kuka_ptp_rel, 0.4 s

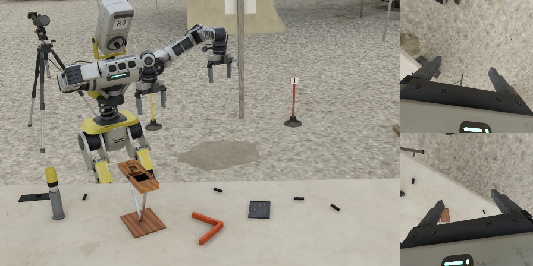R joints 109 12 -90 78 -73 98 -121, 461 -14 306, 0 0 -100, -14 99 0, 110. L joints -1 113 15 103 116 -97 26, 348 422 333, 0 0 -100, -14 99 0, 110. Torso joints 382. Base. Camera 2095 -836 922, -78 50 -38, 56 83 -4

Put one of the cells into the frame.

R: PTP_REL {A1 0.12, A2 2.21, A3 -0.03, A4 1.82, A5 0.06, A6 0.29, A7 0.97}
L: PTP_REL {A1 -4.32, A2 2.50, A3 2.54, A4 -0.98, A5 1.73, A6 2.41, A7 -1.11}
SET_base({forward -17.8, left -1.6, turn_left 11.26})
